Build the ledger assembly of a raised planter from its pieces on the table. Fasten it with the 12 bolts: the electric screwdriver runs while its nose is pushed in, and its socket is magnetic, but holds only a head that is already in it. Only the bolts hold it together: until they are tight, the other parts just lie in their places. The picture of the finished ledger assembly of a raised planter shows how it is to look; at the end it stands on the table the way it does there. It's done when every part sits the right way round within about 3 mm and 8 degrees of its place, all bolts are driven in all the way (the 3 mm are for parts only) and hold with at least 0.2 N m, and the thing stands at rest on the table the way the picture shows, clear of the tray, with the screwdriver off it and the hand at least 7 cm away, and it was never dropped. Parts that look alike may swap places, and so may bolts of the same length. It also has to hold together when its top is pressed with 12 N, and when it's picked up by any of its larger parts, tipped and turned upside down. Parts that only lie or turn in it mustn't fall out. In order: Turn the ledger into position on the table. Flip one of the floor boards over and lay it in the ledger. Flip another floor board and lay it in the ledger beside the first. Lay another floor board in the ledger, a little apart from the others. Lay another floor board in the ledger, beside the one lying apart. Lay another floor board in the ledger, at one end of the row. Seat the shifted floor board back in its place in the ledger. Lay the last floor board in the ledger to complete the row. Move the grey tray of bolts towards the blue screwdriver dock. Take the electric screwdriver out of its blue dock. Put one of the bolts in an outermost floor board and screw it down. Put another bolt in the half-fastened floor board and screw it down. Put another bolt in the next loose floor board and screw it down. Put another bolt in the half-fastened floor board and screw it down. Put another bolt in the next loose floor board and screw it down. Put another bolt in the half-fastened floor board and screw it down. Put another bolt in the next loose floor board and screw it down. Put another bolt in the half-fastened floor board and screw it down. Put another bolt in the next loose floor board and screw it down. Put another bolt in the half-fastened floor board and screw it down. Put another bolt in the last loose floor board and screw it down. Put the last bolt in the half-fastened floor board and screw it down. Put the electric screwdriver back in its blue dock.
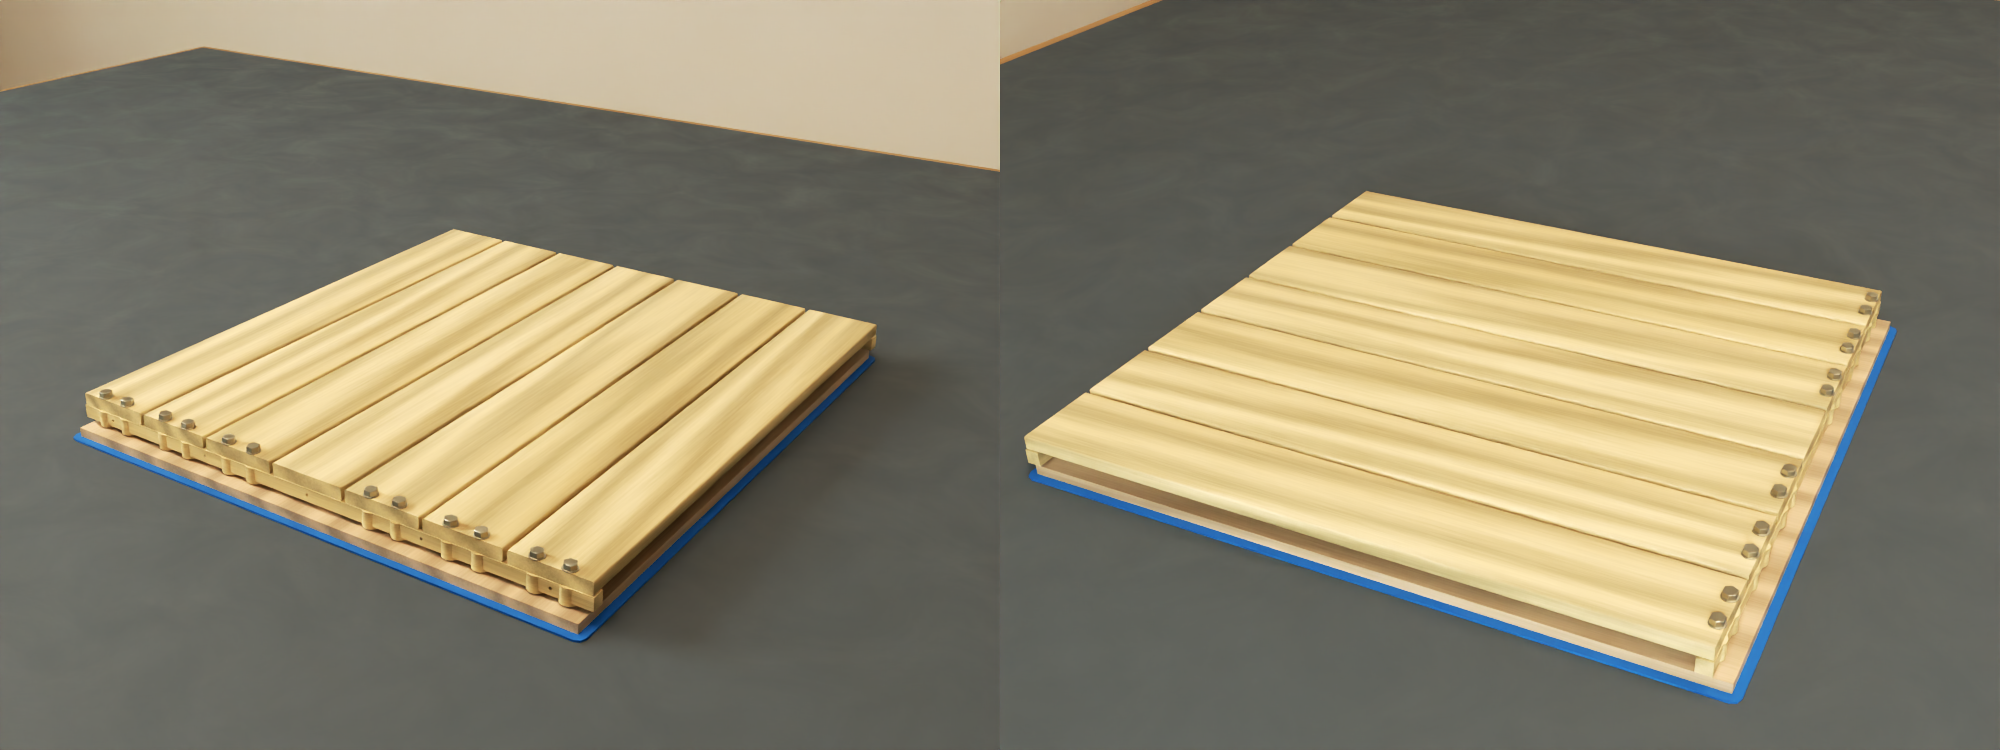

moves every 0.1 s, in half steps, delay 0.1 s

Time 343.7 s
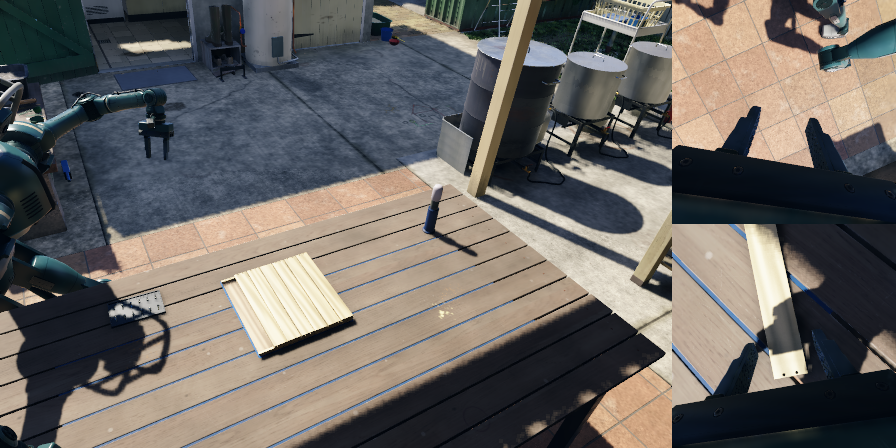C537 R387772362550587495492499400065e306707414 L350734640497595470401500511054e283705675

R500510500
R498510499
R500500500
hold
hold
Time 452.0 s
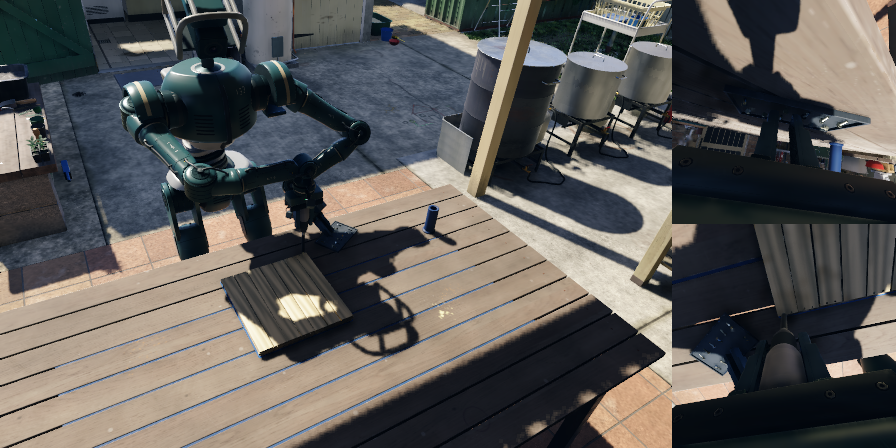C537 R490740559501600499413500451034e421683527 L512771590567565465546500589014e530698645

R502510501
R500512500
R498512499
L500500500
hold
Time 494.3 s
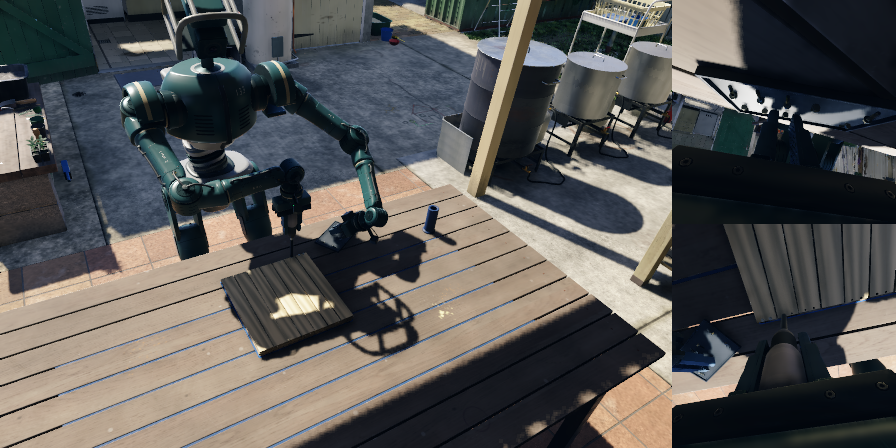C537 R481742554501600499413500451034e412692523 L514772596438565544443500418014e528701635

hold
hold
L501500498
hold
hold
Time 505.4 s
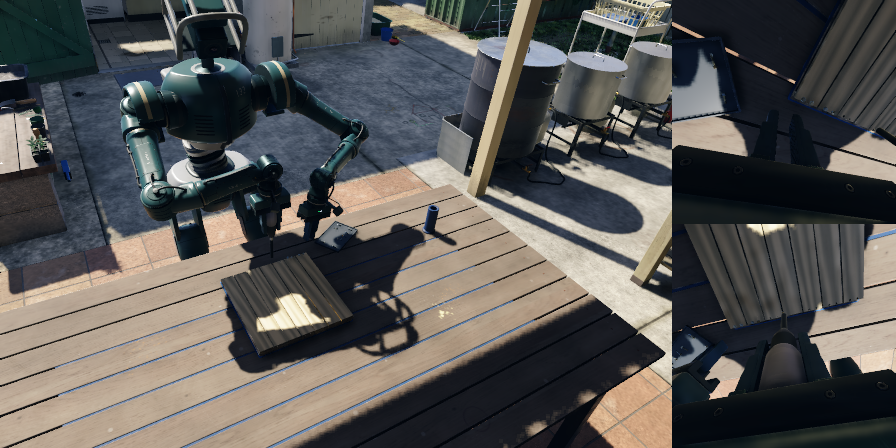C537 R470734545500600499413500451034e401690515 L498760569476596489435476428018e530699648

R549516535 L582514540549480550500
R533512523 L579516537551484545500
R521506516 L576518534551486542500
R510502506 L567518532546488535500
R503500503500498500500 L559516527542490528505
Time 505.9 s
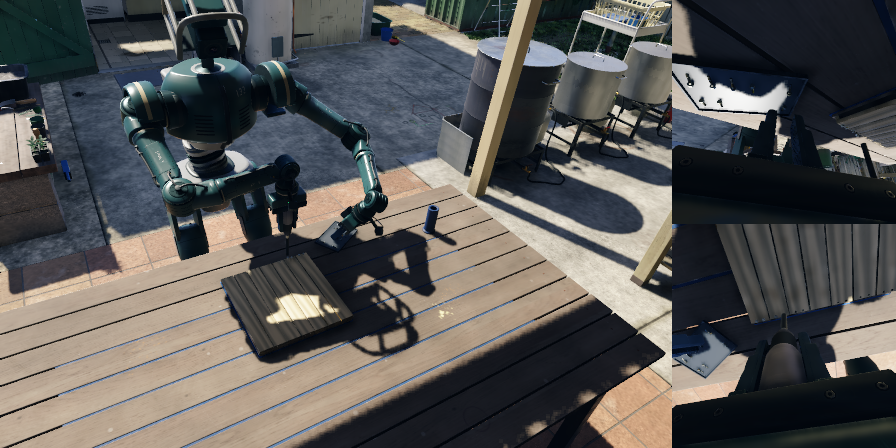C537 R478737551500600499413500451034e409691521 L519764579440577521455489412018e529701635

L543512521534494519500
L528508514524496513500
L515506510512498505497
L506502505506500500500
hold
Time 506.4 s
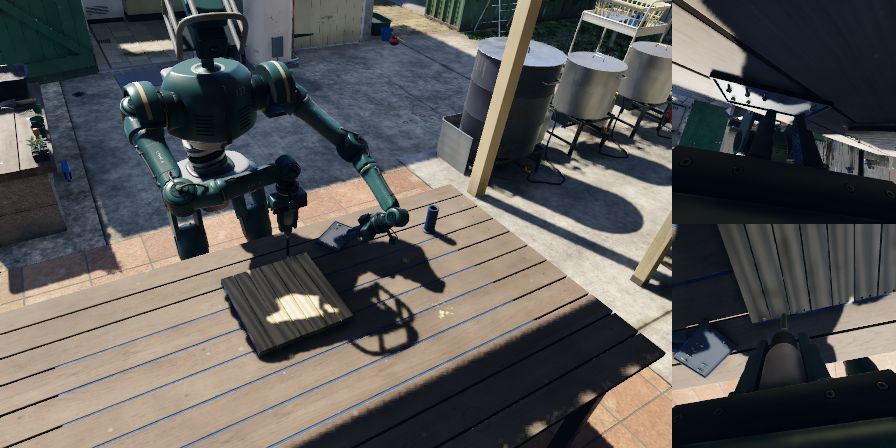C537 R478737551500600499413500450034e409691521 L526766582430565531459499409020e526701623

hold
hold
hold
hold
hold
hold
hold
hold
hold
hold
hold
hold
hold
hold
hold
hold
hold
hold
hold
hold
hold
hold
hold
hold
hold
hold
hold
R500498500
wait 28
R499500502 L497502500
R499504504 L493504505499502502495
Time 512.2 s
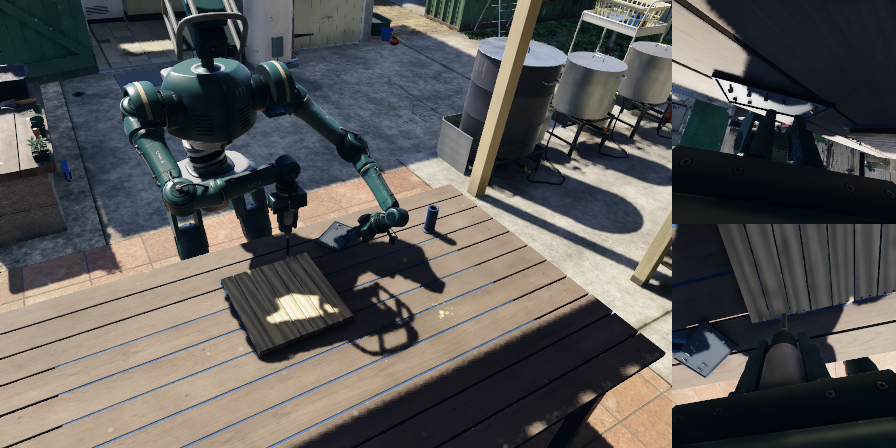C537 R478737551500600499413500450034e409691521 L525766582431565532458501409020e526701623

R499508504 L486508509499506502500
R498510506 L481512513500508500495
R499510504 L478516513500506500500
R499508502 L481516513500504500500
L486514509500504500500
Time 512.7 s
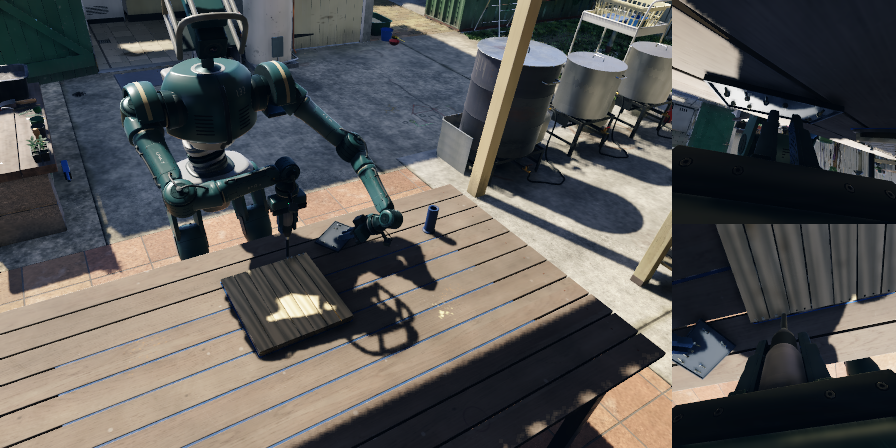C537 R477739552500600499413500450034e409692521 L521769585432565535454500411014e526703625

R500500500 L493510505
L497506500
hold
L498500499
hold
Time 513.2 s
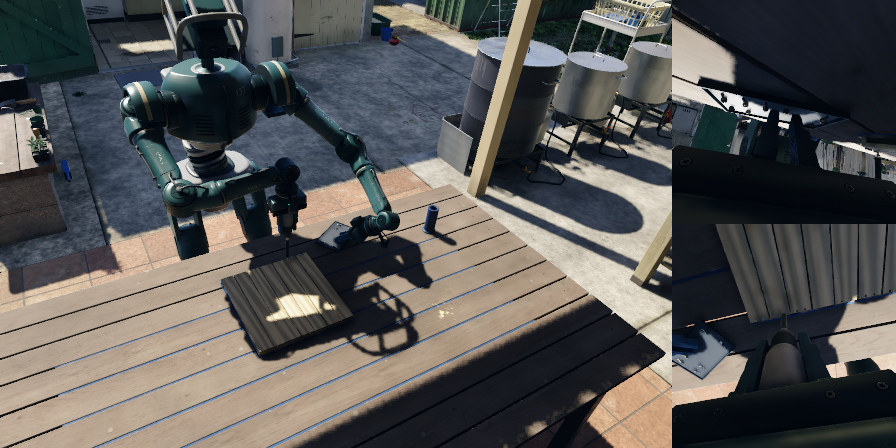C537 R477740552500600499413500450034e409692521 L520771585433565536453500412014e525704626

hold
R500500500
R500506500
R500510500
R500512500
R499512502
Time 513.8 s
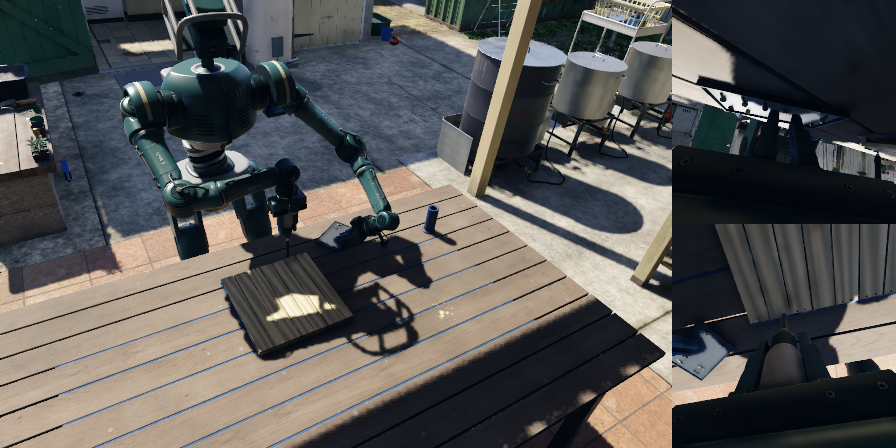C537 R478741552500600499413500450034e409693521 L520771585433565536453500412014e525704626

hold
hold
hold
R500506500
R500508500e495516506
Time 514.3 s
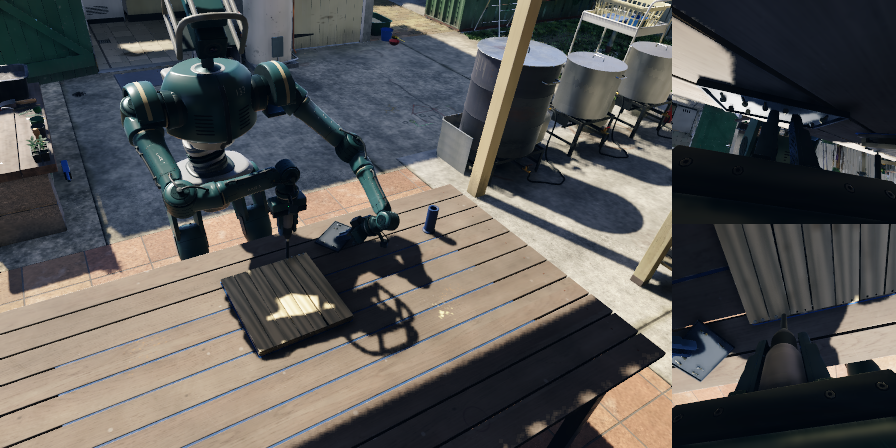C537 R477741552500600499413500450034e409693522 L520771585433565536453500412014e525704626

R500510500 L502502501
L502504501
L502506501
R500508500 L500506500
R500510500 L500506500
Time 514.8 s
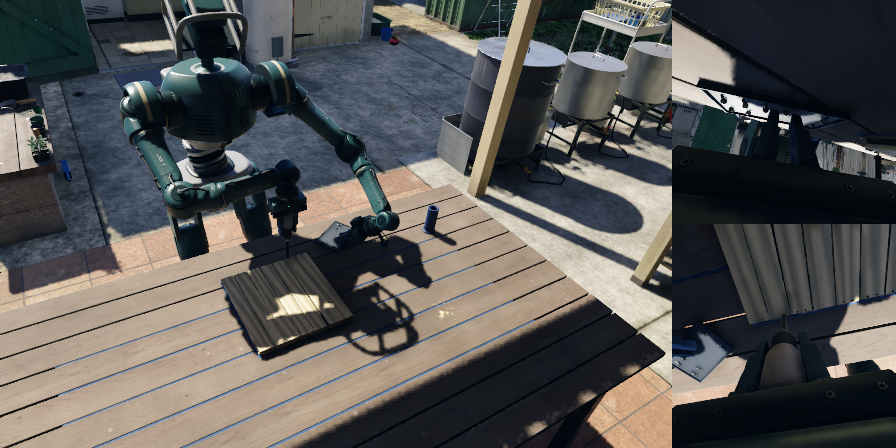C537 R477742552500600499413499450034e408695522 L520771586433565536453500412014e525704626

L500506500
L500500500
hold
hold
hold
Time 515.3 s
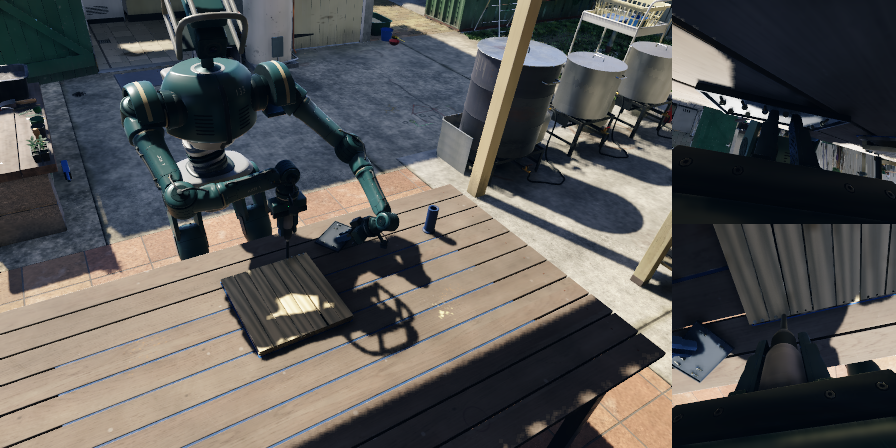C537 R477742552500600499413499450034e408695522 L520772586433565536453500412014e525705626

hold
hold
hold
hold
R500510500501502498500
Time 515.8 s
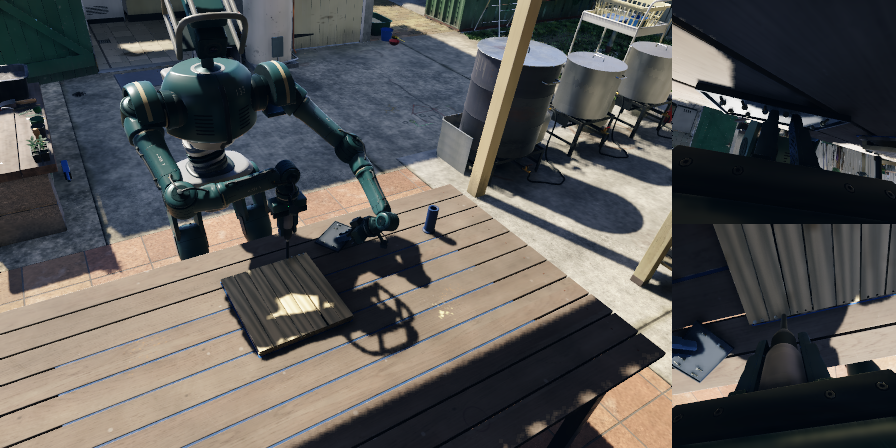C537 R477742552500600499413499450034e408695522 L520772586433565536453500412014e525705626

L503500500502500501486
hold
L500500500500500500500
R500510500
hold
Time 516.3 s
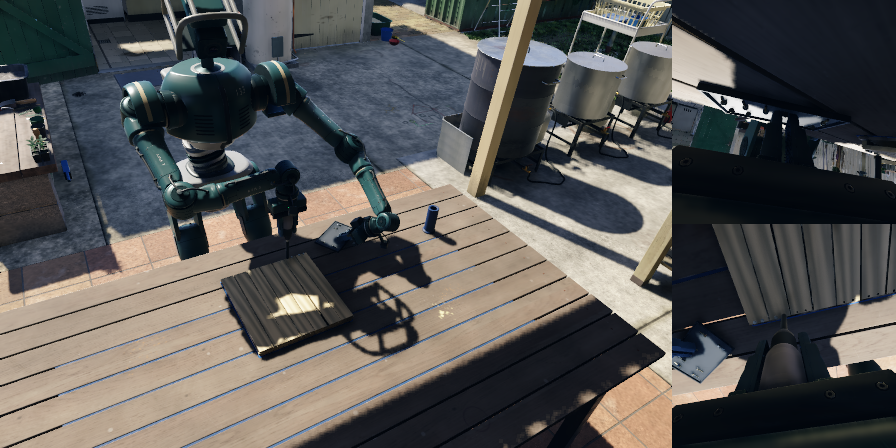C537 R477742552500600499413500450034e408695522 L520772586433565536453500412006e525705625

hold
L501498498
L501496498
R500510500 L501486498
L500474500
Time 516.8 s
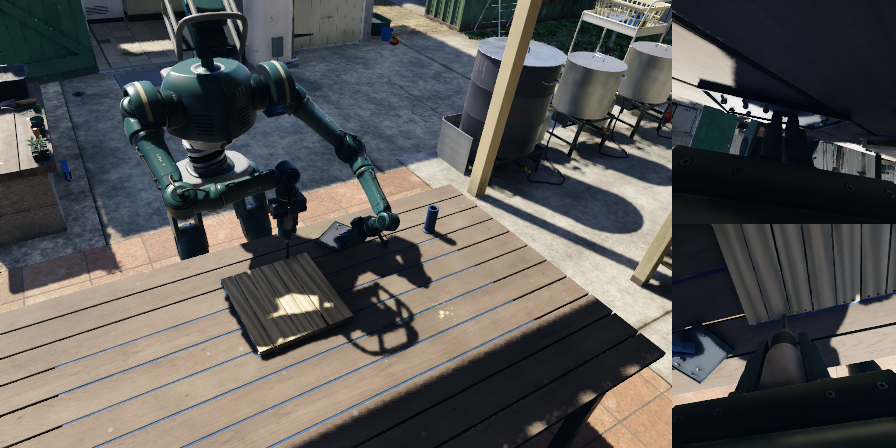C537 R477742552500600499413500451034e408695523 L520771586433565536453500412006e525704626

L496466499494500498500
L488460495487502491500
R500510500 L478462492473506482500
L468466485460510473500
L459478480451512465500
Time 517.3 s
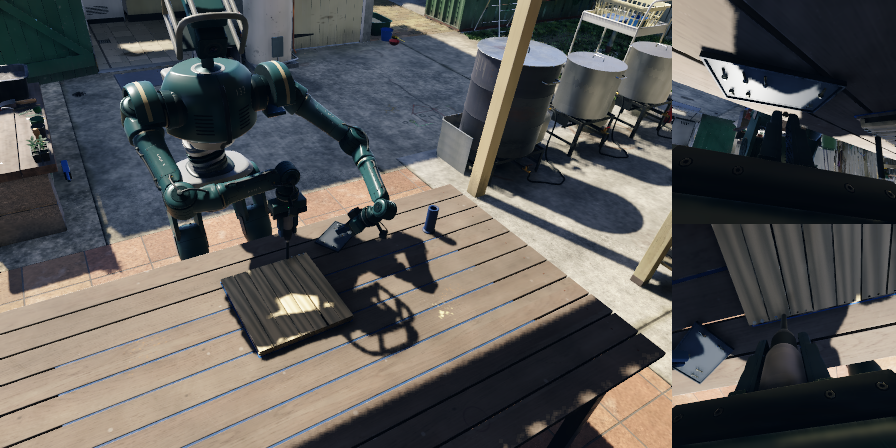C537 R477743552500600499413500451034e408695523 L518763584439573530451495413007e529701636

L453484475443516456500
R500510500 L449490474441520449500
L446492474442522445500
L446494474445522444500
L447494475451524441500
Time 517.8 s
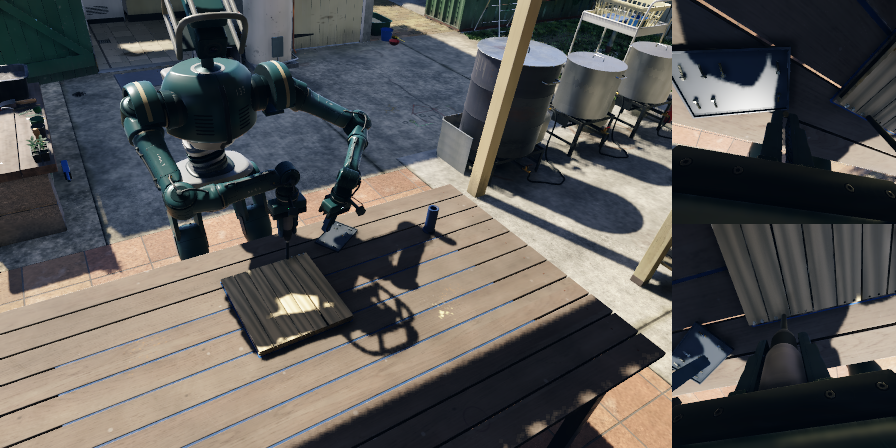C537 R477743552500600499413500451034e408695523 L506759579477597494432480429006e531695655

R500510500 L453494478458522442500
L459494477464518447500
L467494480471514457500
R500510500 L478496486481508467500
L489498491489504480500
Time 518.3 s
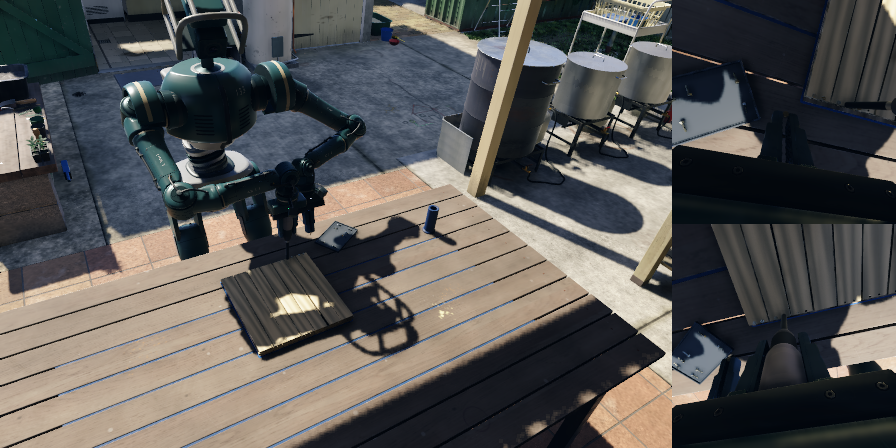C537 R477743552500600499413500450034e408695523 L493757573518590460415494448006e526703657

L497500497494502489500
hold
hold
L501500498
R500508500
R498502499
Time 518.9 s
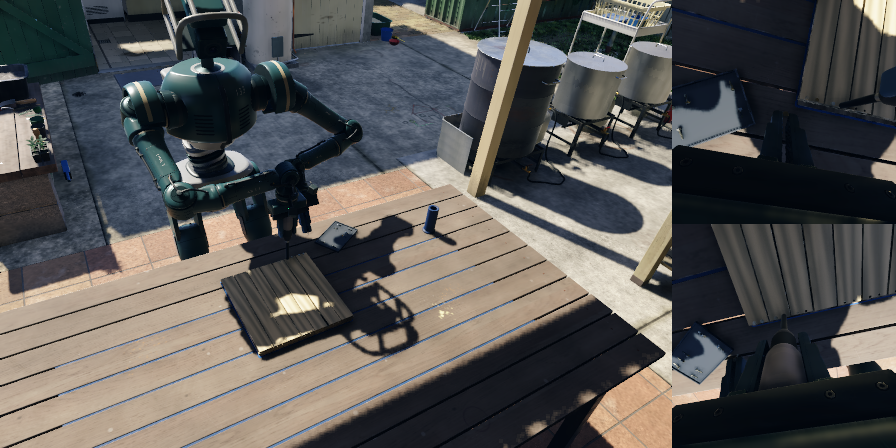C537 R477743552500600499413500451034e408695523 L492757572526585454413500450006e524706656

R497492497
R487480491 L494502492
R473470482 L483502480
R455460469 L468504464e485530453
R446460461 L455508451
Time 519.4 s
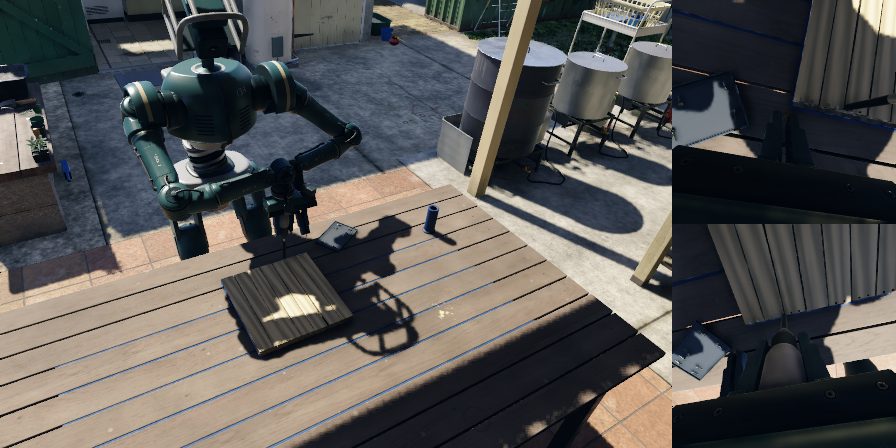C537 R474739549501600499413501451034e405695520 L490757570526585454413500450006e523708654

R437464451e437472453 L446514437
R428470445e427460450 L437520429
R422476443 L439524433
R422482446 L448524444
R422486446 L463518460
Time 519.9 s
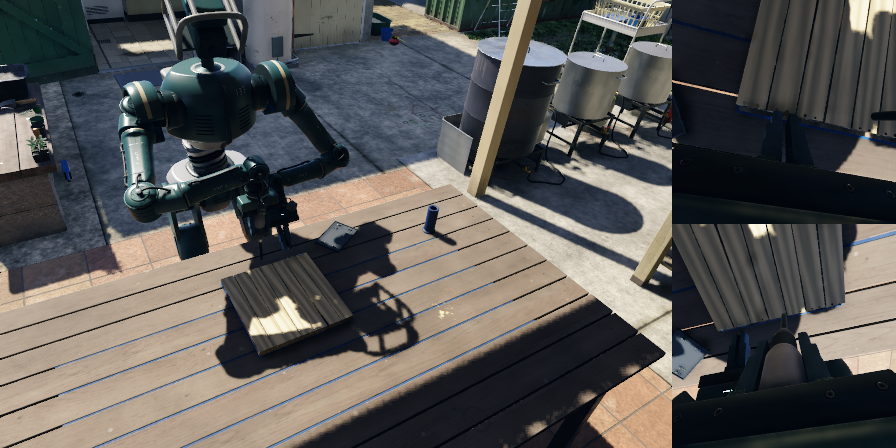C537 R456731536501600499413501451034e388688509 L475762554526585455413500450006e513719635

R422488443 L477510475
R419492443 L489506488
R424496447e410482491 L495502496500502500500
R433498452
R448500460
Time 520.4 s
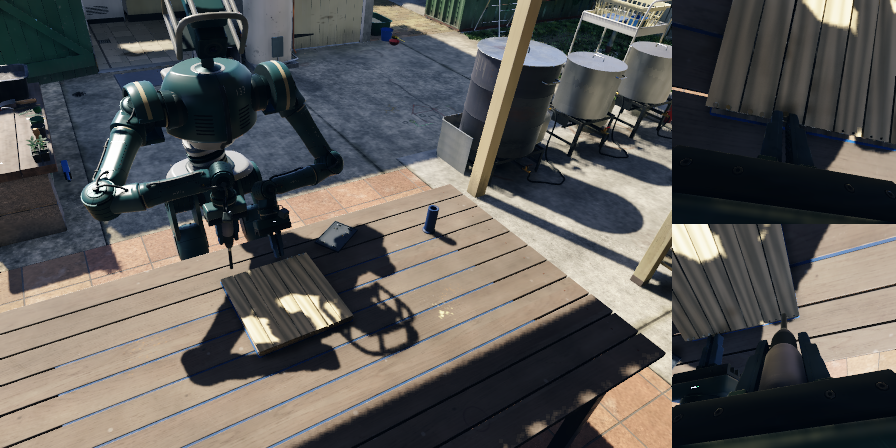C537 R436729522501600499413501451034e364685505 L471764549526585454413500451006e507723629

R462500470
R475500481
L500500500
R496500499
hold
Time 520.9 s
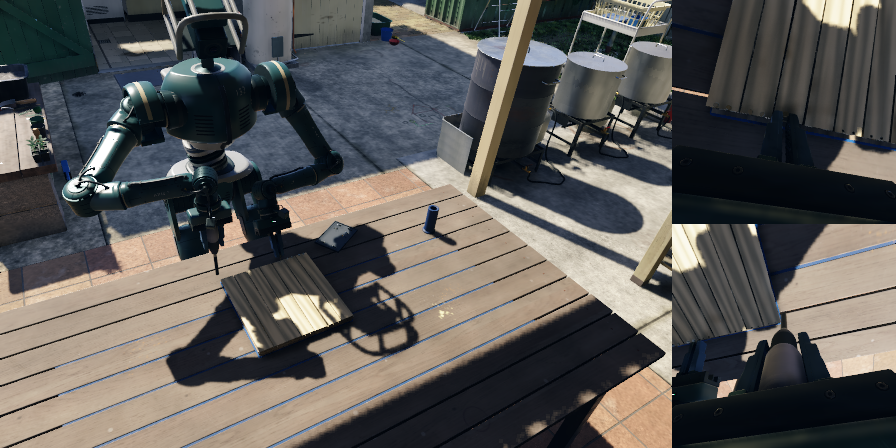C537 R428729516501600499413500451034e353683505 L471764549526585454413500451006e507723629

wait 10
L500504503
L499508504501500498500
L499512504503500497500
L497510503504500495500
L500506503
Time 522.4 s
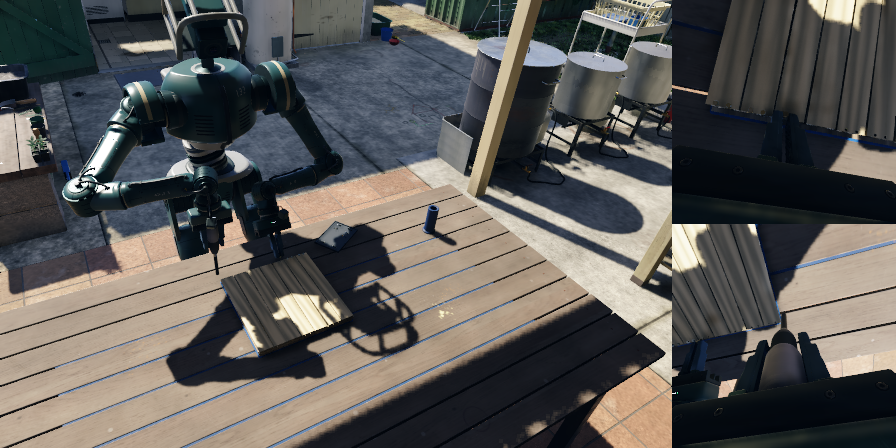C537 R428729516501600499413500451034e353683505 L471766549527585455413502451006e507724629

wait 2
L500500500
hold
L500502500
L500504500
L497506500
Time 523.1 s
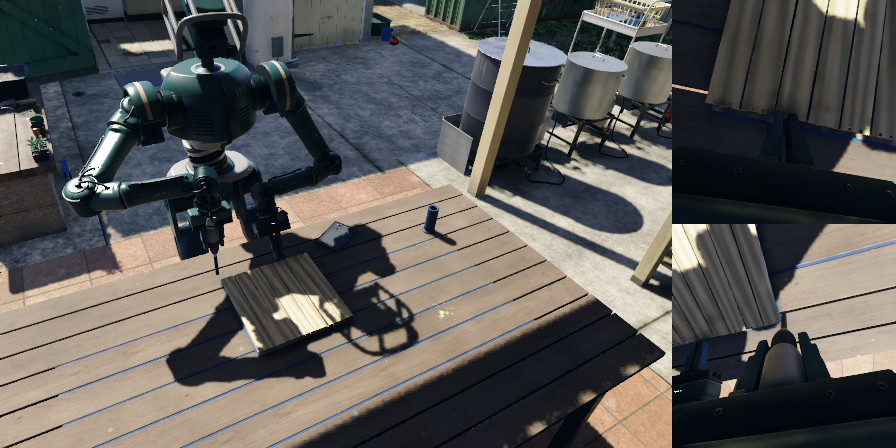C537 R428729516501600499413500451034e353683505 L471766550528585456413503451006e506724629

L497508500
L500508500
L500500500
hold
L500500500
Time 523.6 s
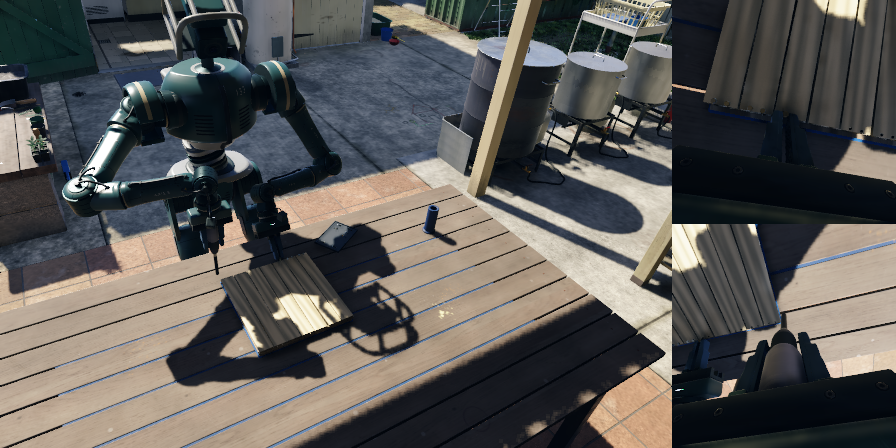C537 R428729516501600499413500451034e353683505 L470767550528585456413503451006e506724629

hold
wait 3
L502500501
L503500503
L502502501
L497502500
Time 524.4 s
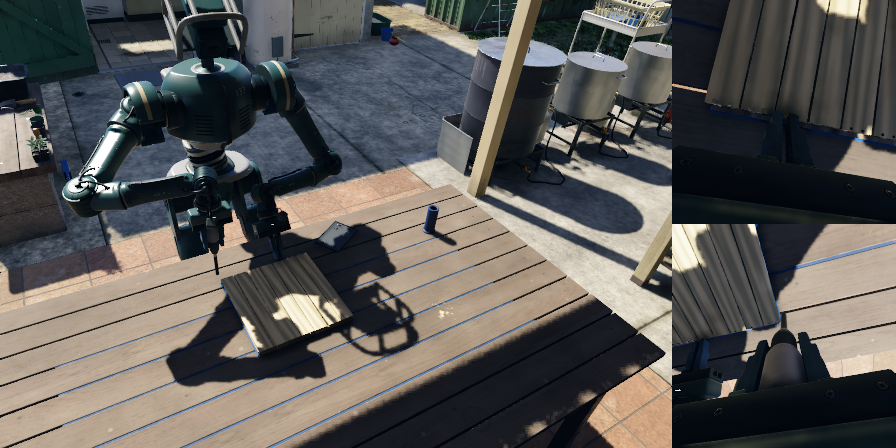C537 R428729516501600499413500451034e353683505 L471767550528585456413503451006e506724629

L498502499
hold
L501502498
L503502500
hold
L502500501
L499500502
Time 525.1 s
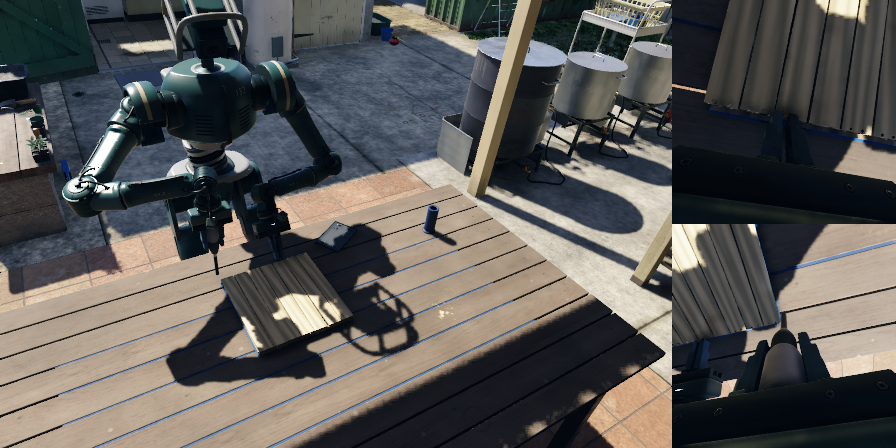C537 R428729516501600499413500451034e353683505 L471767550528585456413503451006e506724629

L497500500
hold
L500502500
hold
hold
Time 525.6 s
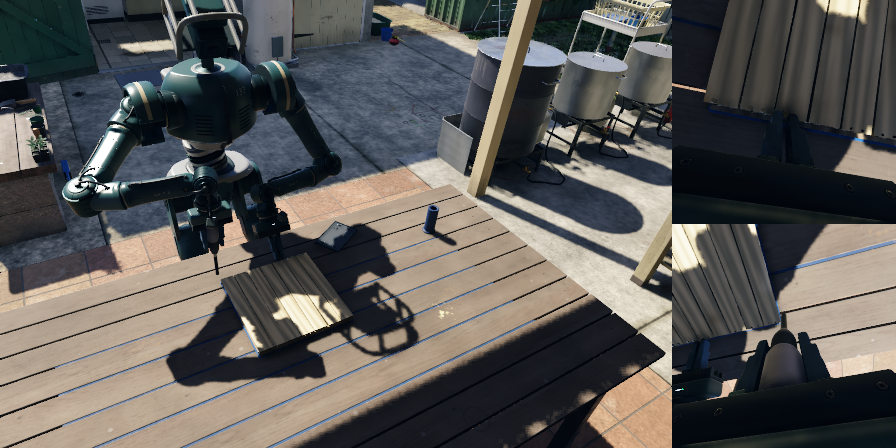C537 R428729516501600499413500451034e353683505 L471767550528585456413503451006e506724629

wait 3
L501500498
hold
L502502501
hold
L499502502
L497502500
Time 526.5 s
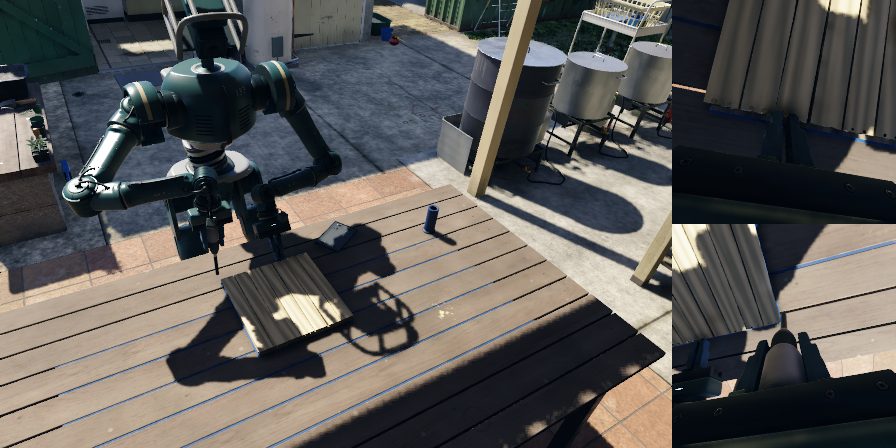C537 R428729516501600499413500451034e353683505 L471768550528585456413503451006e506724629

L498502499
L500502497
L501500498
L502500501
L500500503
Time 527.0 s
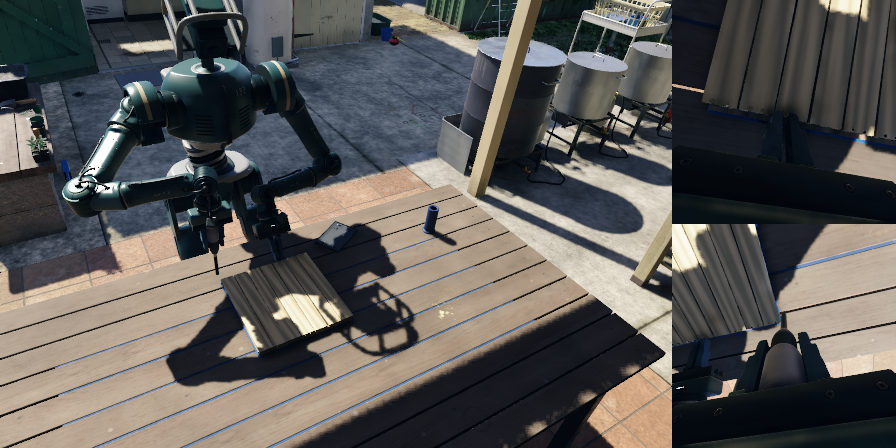C537 R428729516501600499413500451034e353683505 L471768549528586456413503451006e506724629

L497502503
L497502500
L498502499
L501502498
hold
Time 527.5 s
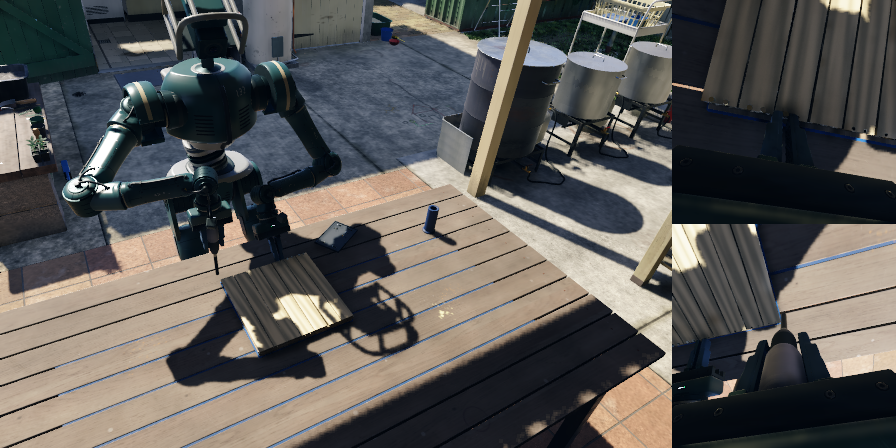C537 R428729516501600499413500451034e353683505 L471768550528585456413503451006e506724629

hold
hold
hold
hold
L499498502
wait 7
L498500499
L498502499
L500502500498500499514
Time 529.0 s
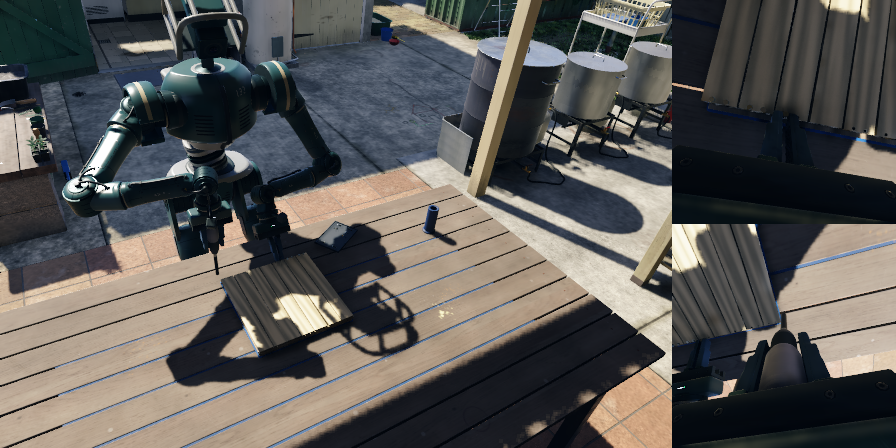C537 R428729516501600499413500451034e353683505 L470768550528585456413503451006e506724629

L500500500500500500505
L500500500500500500500
R506498505
R516496512 L499500502
R534496525 L499494504
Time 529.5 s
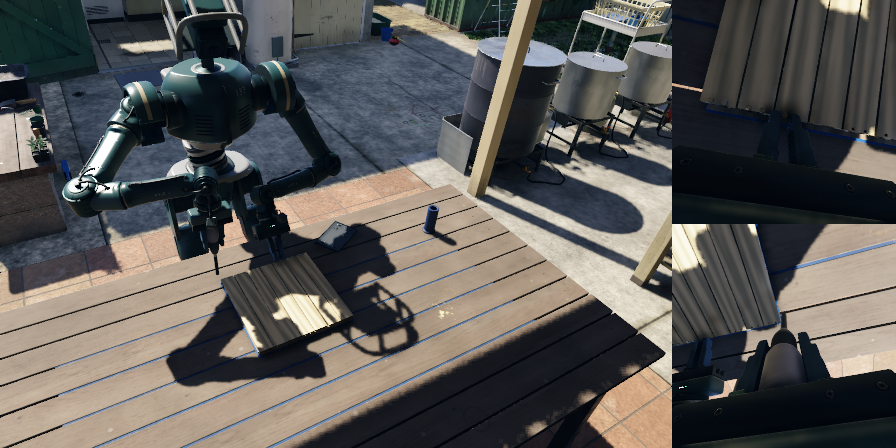C537 R429729517501600499413500451034e354683505 L470769549528585456413503451011e505724629

R552496535 L496486507
R566500546 L495472515500500503500
R578502554 L496462523502498504500
R585506561 L505458534506496511500
R585510561 L520464541511494520506
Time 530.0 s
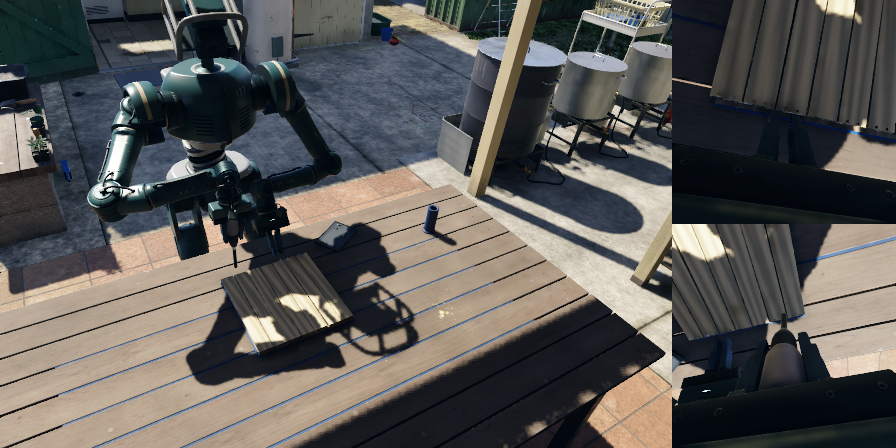C537 R443729526500600499413500451034e371686505 L469763552527586456413502450011e506724630

R584516562 L542476550519490533500
R584520559e590508531 L561490555527486542500e555456559
R578522554 L574500559533484550500
R568518546 L578504560536482553500
R551516536 L578508563539482550500
